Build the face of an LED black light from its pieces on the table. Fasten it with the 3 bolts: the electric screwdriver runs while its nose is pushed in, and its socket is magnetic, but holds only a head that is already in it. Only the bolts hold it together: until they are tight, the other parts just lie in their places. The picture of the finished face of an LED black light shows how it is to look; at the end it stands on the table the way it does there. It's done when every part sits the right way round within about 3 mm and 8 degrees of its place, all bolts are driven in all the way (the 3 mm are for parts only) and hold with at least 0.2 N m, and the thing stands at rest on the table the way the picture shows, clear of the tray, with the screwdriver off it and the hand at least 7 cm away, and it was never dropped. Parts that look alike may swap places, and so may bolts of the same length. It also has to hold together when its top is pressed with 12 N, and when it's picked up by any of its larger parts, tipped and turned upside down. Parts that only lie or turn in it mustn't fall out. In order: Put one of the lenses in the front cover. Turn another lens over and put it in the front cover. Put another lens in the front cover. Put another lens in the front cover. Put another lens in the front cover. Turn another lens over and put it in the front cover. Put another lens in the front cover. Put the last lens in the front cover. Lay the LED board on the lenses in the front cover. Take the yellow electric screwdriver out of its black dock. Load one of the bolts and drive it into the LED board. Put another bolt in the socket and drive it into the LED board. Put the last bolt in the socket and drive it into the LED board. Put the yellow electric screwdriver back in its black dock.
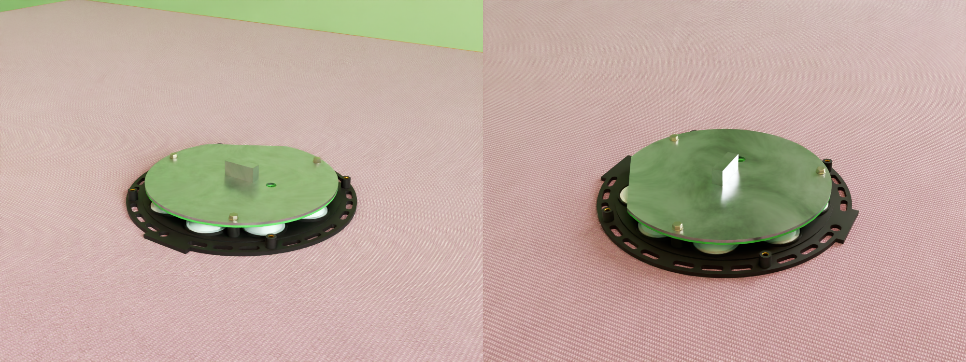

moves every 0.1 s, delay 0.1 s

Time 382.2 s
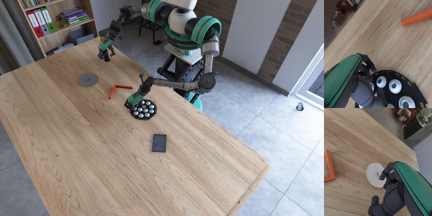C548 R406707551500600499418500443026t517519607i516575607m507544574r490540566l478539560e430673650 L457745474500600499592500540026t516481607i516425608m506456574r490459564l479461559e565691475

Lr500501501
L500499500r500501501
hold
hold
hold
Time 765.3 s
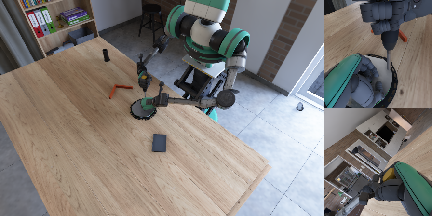C548 R487699482580491440440490421000t535564603i520538568m506536567r490533563l478532560e495715607 L479745482502587550600500497003t517466606i518440608m506457574r490460566l479461560e585693444

R501504500499500498500
R501504500i500507489
R501504499r499510490
R500504499
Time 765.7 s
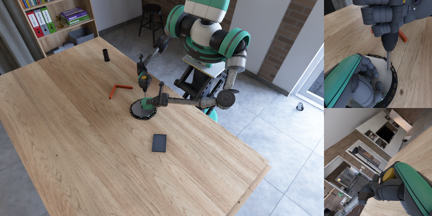C548 R487700482580491440440490421000t535564603i520538568m506536567r490533563l478532559e495715607 L479745482501587550600500497003t517466606i518440608m506457574r490460566l479461560e585693444

R500504499
R500504500 Lr499501500
hold
hold
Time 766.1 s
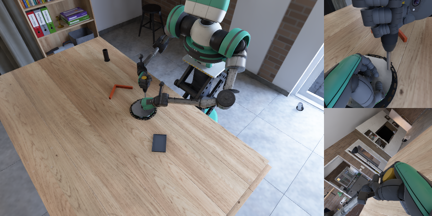C548 R487700482580491440440490421000t535564603i520538568m506536567r491533563l478532559e495715607 L479745482502587550600500497003t517466606i518440608m506457574r490460566l479461560e585693444

hold
hold
Lr500499500
hold
